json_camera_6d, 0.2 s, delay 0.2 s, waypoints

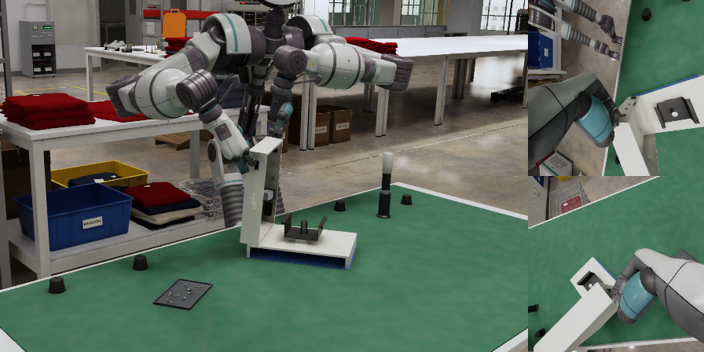R -39 -39 1782, 36 48 80, 30 75 -58, 0, tips 29 55 100, 26 60 154, 8 55 93. L 31 -106 1989, -24 87 -44, 13 -42 -90, 0, tips 29 -55 100, 25 -66 155, 8 -54 93. Base. Camera 715, 3 -97 -26
{"right": {"position": [-0.039, -0.039, 1.782], "rotation": [0.882, -0.453, -0.131, 0.300, 0.754, -0.585], "gripper": 0.000, "thumb": [0.029, 0.055, 0.100], "index": [0.026, 0.060, 0.154], "middle": [0.008, 0.055, 0.093]}, "left": {"position": [0.031, -0.106, 1.989], "rotation": [0.962, 0.274, 0.013, 0.132, -0.419, -0.898], "gripper": 0.000, "thumb": [0.029, -0.055, 0.100], "index": [0.025, -0.066, 0.155], "middle": [0.008, -0.054, 0.093]}, "base": [0.000, 0.000, 0.000]}

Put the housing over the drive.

{"right": {"position": [0.031, -0.026, 1.777], "rotation": [0.883, -0.456, -0.112, 0.315, 0.752, -0.579], "gripper": 0.001, "thumb": [0.029, 0.055, 0.100], "index": [0.029, 0.043, 0.146], "middle": [0.008, 0.055, 0.093]}, "left": {"position": [0.098, -0.088, 1.968], "rotation": [0.962, 0.274, 0.025, 0.150, -0.444, -0.883], "gripper": 0.000, "thumb": [0.029, -0.055, 0.100], "index": [0.028, -0.047, 0.148], "middle": [0.008, -0.054, 0.093]}, "base": [0.000, 0.000, 0.000]}
